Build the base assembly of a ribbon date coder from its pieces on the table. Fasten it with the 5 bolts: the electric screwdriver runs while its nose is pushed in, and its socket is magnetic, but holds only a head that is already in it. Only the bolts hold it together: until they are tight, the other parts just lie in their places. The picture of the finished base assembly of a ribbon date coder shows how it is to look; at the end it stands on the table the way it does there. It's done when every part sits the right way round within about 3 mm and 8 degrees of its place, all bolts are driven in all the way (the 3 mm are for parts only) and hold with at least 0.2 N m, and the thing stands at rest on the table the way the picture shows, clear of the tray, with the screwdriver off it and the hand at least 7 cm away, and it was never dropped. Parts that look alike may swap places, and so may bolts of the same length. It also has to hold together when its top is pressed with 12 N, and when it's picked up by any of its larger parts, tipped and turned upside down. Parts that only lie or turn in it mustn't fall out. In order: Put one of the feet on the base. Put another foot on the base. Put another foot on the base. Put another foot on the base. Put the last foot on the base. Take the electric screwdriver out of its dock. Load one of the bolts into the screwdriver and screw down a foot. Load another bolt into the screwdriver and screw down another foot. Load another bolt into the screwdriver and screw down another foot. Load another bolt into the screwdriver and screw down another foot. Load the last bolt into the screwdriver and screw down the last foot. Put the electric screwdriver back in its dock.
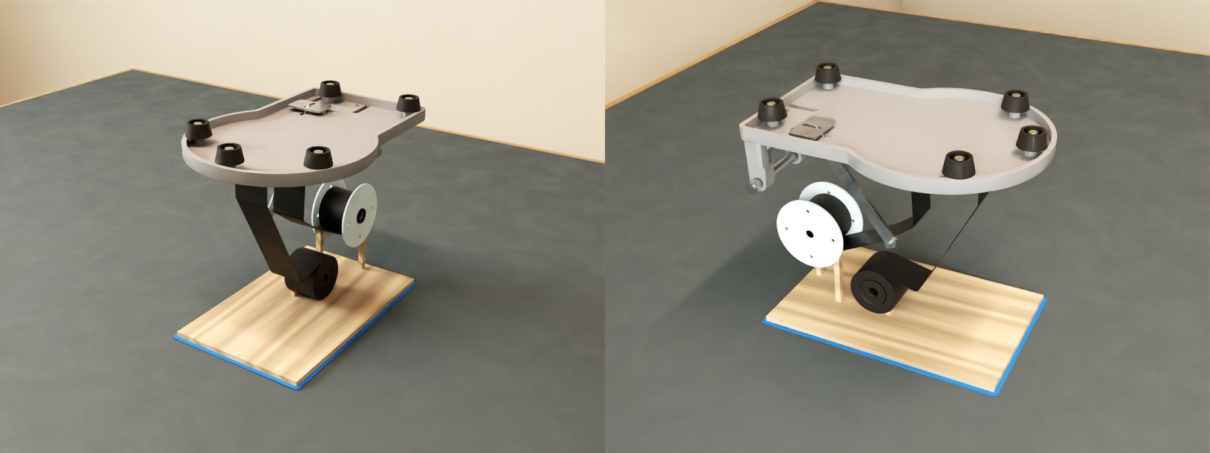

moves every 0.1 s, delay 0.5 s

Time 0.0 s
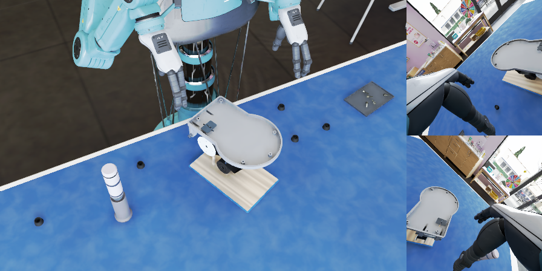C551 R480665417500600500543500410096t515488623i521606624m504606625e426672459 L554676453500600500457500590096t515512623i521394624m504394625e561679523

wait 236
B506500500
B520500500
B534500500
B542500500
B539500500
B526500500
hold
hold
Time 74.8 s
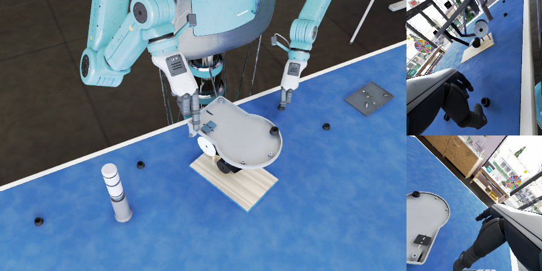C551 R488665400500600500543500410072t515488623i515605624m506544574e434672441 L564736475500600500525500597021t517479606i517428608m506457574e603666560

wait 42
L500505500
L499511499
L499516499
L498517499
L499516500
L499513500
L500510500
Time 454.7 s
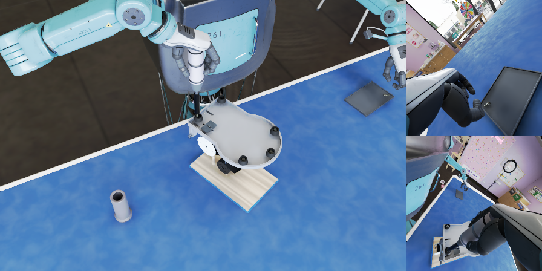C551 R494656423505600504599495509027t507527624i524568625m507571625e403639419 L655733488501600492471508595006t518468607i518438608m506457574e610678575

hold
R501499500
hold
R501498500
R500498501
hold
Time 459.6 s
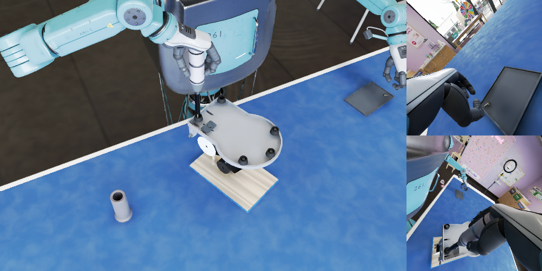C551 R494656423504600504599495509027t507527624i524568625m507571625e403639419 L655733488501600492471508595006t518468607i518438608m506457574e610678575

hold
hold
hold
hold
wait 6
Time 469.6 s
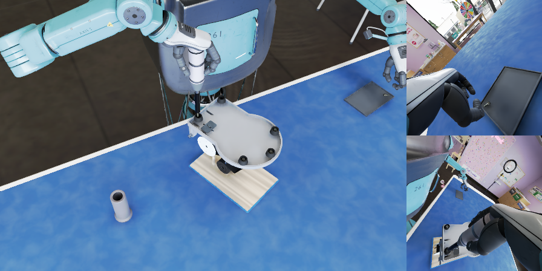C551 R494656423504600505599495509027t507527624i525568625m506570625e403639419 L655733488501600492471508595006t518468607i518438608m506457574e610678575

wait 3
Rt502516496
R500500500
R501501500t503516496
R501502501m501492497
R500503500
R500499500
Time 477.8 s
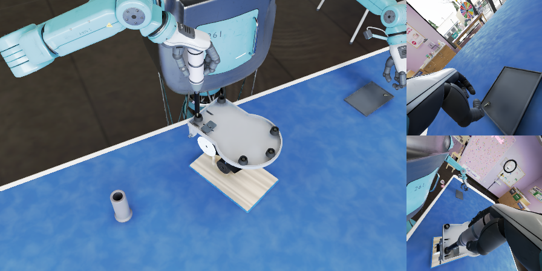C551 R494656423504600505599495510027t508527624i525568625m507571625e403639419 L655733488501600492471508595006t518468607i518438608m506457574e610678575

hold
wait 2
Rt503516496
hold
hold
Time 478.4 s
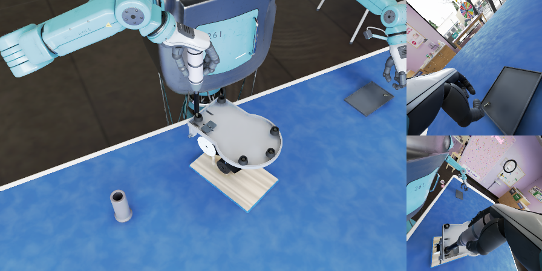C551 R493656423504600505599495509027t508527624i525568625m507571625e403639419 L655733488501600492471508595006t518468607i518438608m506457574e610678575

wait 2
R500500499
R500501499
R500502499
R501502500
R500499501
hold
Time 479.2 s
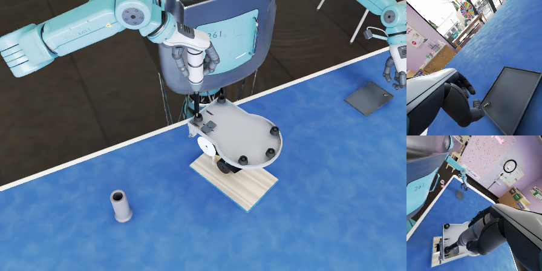C551 R493656423504600505599495510027t508527624i525568625m507571625e403639419 L655733488501600492471508595006t518468607i518438608m506457574e610678575

hold
hold
hold
hold
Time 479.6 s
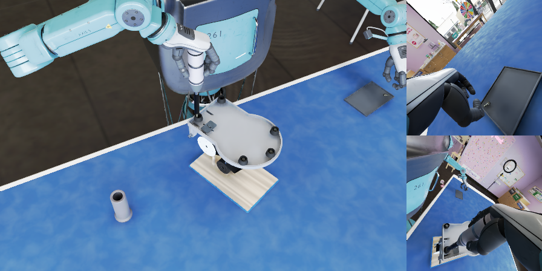C551 R494656422505600504599495509027t508527624i525568625m507570625e403640419 L655733488501600492471508595006t518468607i518438608m506457574e610678575

hold
hold
R501499501
R502498501
R502498501
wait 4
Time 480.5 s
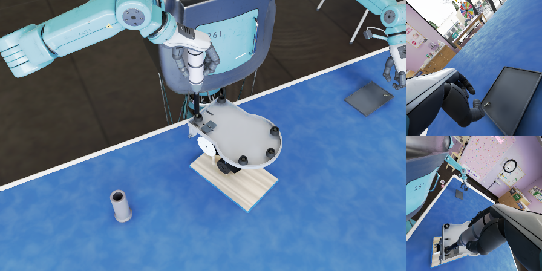C551 R494656423504600505599495510027t508527624i525568625m507570625e403640419 L655733488501600492471508595006t518468607i518438608m506457574e610678575

hold
hold
hold
hold
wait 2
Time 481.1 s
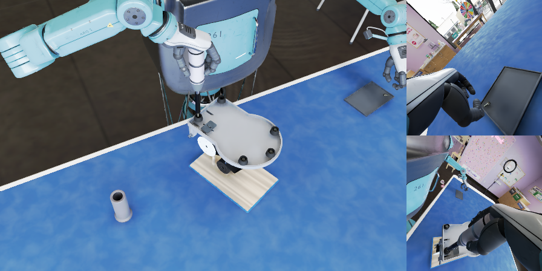C551 R494656423504600504599495509027t508527624i525568625m507570625e403640419 L655733488501600492471508595006t518468607i518438608m506457574e610678575

hold
hold
hold
R499498500
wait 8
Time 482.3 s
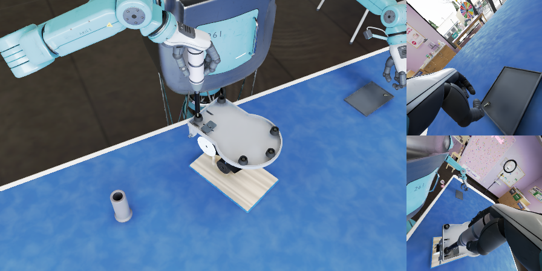C551 R494656423504600505599495510027t508527624i525568625m507570625e403639419 L655733488501600492471508595006t518468607i518438608m506457574e610678575

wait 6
R500500501
R500501501
R500502500
R500502500
R500499501
hold
hold
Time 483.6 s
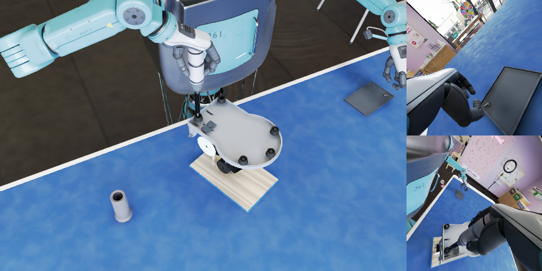C551 R494656423504600504599495510027t508527624i525568625m507570625e403640419 L655733488501600492471508595006t518468607i518438608m506457574e610678575

hold
hold
hold
hold
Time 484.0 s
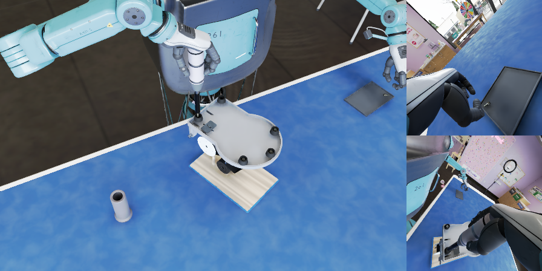C551 R494656423504600505599495509027t508527624i525568625m507570625e403640419 L655733488501600492471508595006t518468607i518438608m506457574e610678575

hold
hold
hold
R500498500
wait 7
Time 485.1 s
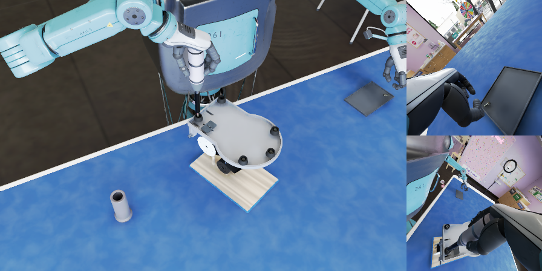C551 R494656423504600505599495509027t508527624i525568625m507570625e403640419 L655733488501600492471508595006t518468607i518438608m506457574e610678575

hold
Rt504517495
hold
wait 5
R501499499
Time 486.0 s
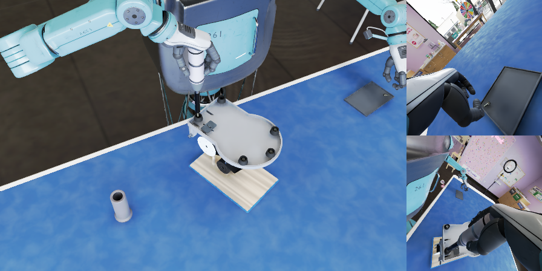C551 R494656423504600505599495509027t508527624i525568625m507570625e403640419 L655733488501600492471508595006t518468607i518438608m506457574e610678575

hold
R500499500
hold
hold
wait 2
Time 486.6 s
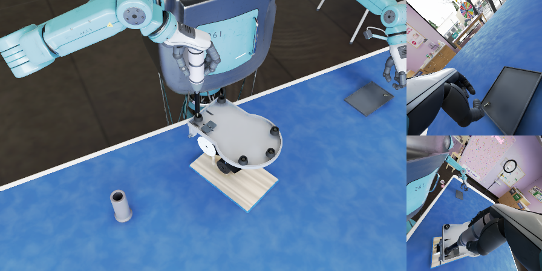C551 R494656423505600504599495509027t508527624i525568625m507570625e403640419 L655733488501600492471508595006t518468607i518438608m506457574e610678575

hold
hold
hold
hold
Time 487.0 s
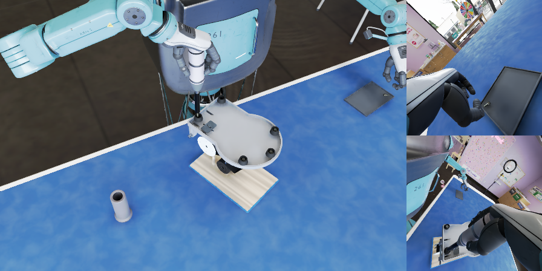C551 R494656423504600505599495510027t508527624i525568625m507570625e403640419 L655733488501600492471508595006t518468607i518438608m506457574e610678575

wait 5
R501500500
R501502501
R500503501t503516496
R500499500
R500499500
hold
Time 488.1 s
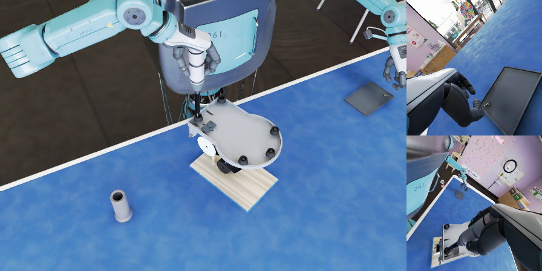C551 R494656423504600505599495509027t508527624i525568625m507570625e403640419 L655733488501600492471508595006t518468607i518438608m506457574e610678575

hold
hold
hold
hold
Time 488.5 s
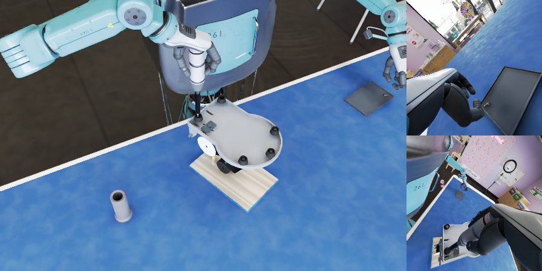C551 R494656423505600504599495509027t508527624i525568625m507570625e403640419 L655733488501600492471508595006t518468607i518438608m506457574e610678575

hold
hold
R500499500
R498498500
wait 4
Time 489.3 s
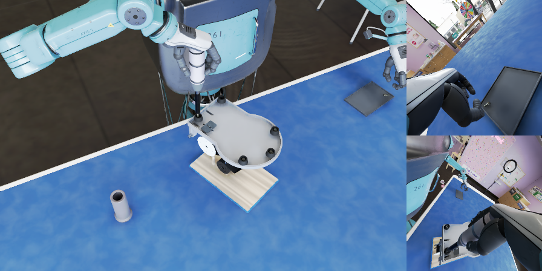C551 R494656423504600504599495509027t508527624i525568625m507570625e404640418 L655733488501600492471508595006t518468607i518438608m506457574e610678575

hold
hold
hold
hold
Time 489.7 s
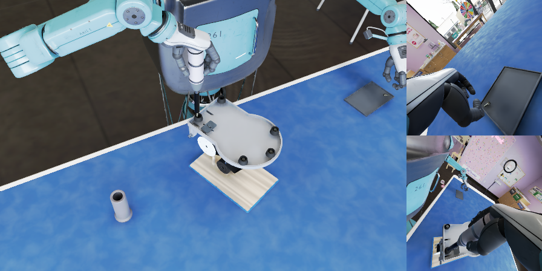C551 R494656423504600505599495510027t508527624i525568625m507570625e403640419 L655733488501600492471508595006t518468607i518438608m506457574e610678575

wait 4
R500498499
hold
R499498499i499493498
hold
hold
Rt504517496
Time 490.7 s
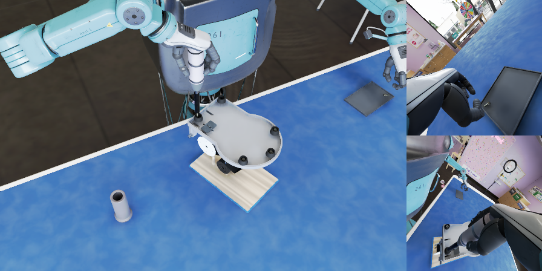C551 R494656423504600505599495509027t508527624i525568625m507570625e403640419 L655733488501600492471508595006t518468607i518438608m506457574e610678575

hold
Rm499491497
hold
hold
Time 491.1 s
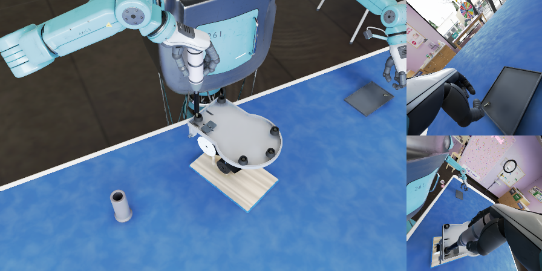C551 R494656423505600505599495510027t508527624i525568625m507570625e403640419 L655733488501600492471508595006t518468607i518438608m506457574e610678575

Ri498493498
hold
hold
hold
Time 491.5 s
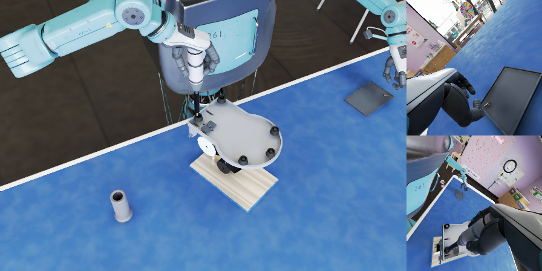C551 R494656423504600505599495509027t508527624i525568625m507570625e403640419 L655733488501600492471508595006t518468607i518438608m506457574e610678575

hold
hold
hold
R500500499
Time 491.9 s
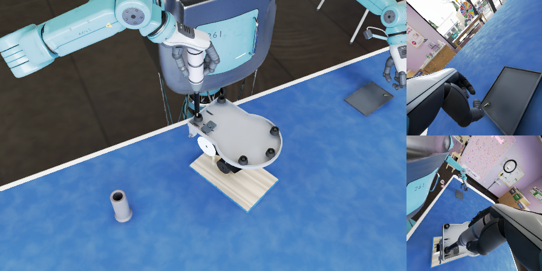C551 R494656423504600505599495509027t508527624i525568625m506570625e403640419 L655733488501600492471508595006t518468607i518438608m506457574e610678575

R500501499t503517496
R500502500
R500503501
R500499500
hold
R500499500
hold
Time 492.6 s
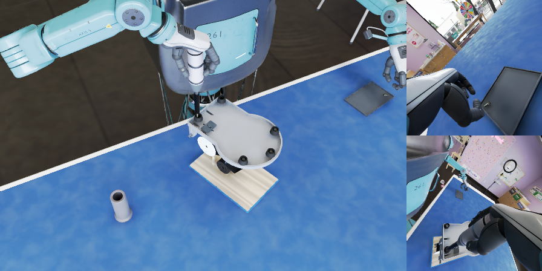C551 R494656423505600505599495509027t508527624i525568625m506570625e403640419 L655733488501600492471508595006t518468607i518438608m506457574e610678575

hold
Rt503517495
hold
hold
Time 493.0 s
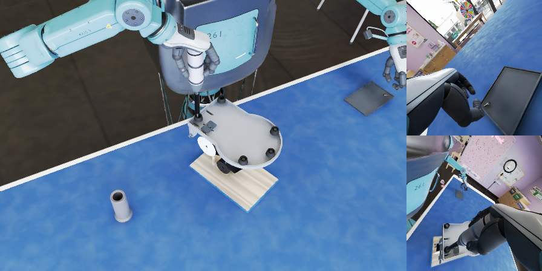C551 R494656423504600504599495509027t508527624i525568625m506570625e403640419 L655733488501600492471508595006t518468607i518438608m506457574e610678575

hold
R499498500
R499498499
R500498499
hold
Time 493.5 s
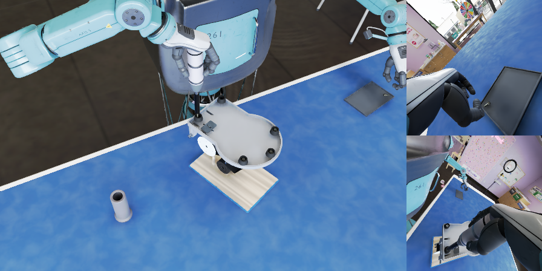C551 R494656423504600504599495509027t508527624i525568625m506570625e403640419 L655733488501600492471508595006t518468607i518438608m506457574e610678575

hold
hold
hold
hold
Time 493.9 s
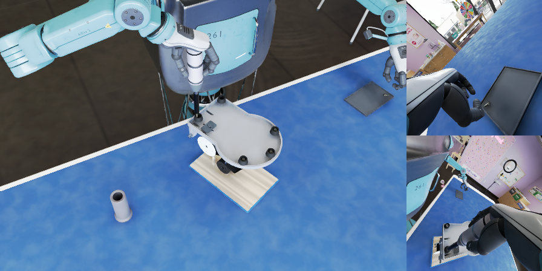C551 R493656422505600505599495509027t508527624i525568625m506570625e403640419 L655733488501600492471508595006t518468607i518438608m506457574e610678575

hold
hold
hold
hold
hold
hold
R499499500
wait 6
